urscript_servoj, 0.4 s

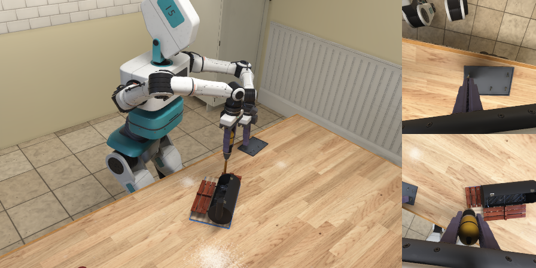R joints 128 21 -123 90 -54 75 54, 476 -111 194, 0 -1 -100, 0 -100 1, 36. L joints 79 40 -83 105 -102 90 -116, 461 162 50, 7 -1 -100, 1 100 0, 2. Torso joints 280. Base. Camera 935 -1310 1094, -37 75 -55, 88 48 6
servoj([2.2327, 0.3669, -2.1533, 1.5787, -0.9399, 1.3141, 0.9438]) # right
rq_move(183) # right
servoj([1.3847, 0.7018, -1.4553, 1.8387, -1.7717, 1.5676, -2.0278]) # left
rq_move(251) # left
set_torso([0.280])
set_base([0.000, 0.000, 0.0000])

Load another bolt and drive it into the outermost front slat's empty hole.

servoj([2.2335, 0.3686, -2.1535, 1.5816, -0.9414, 1.3107, 0.9457]) # right
rq_move(203) # right
servoj([1.3953, 0.6137, -1.4155, 1.7199, -1.6483, 1.6517, -1.7835]) # left
rq_move(254) # left
set_base([0.000, 0.000, 0.0003])
